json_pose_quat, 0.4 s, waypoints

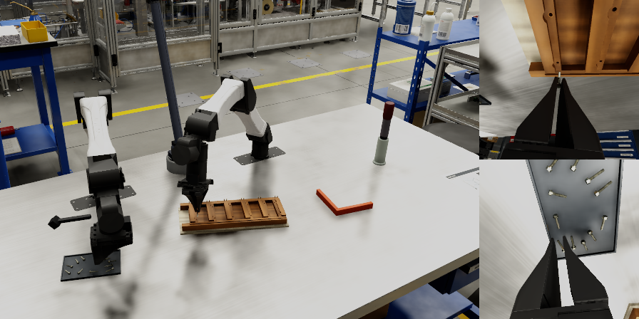R 400 -422 44, 1 0 -100, -95 31 -1, 11. L 345 -107 64, 29 -22 -93, 63 78 1, 6. Camera 1417 -640 873, -75 47 -48, 52 85 2
{"right": {"position": [0.400, -0.422, 0.044], "rotation": [0.004, -0.587, 0.809, -0.002], "gripper": 0.011}, "left": {"position": [0.345, -0.107, 0.064], "rotation": [0.175, 0.328, 0.927, -0.055], "gripper": 0.006}}

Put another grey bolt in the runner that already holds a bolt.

{"right": {"position": [0.399, -0.424, 0.038]}, "left": {"position": [0.344, -0.109, 0.062], "rotation": [0.170, 0.329, 0.927, -0.056], "gripper": 0.002}}
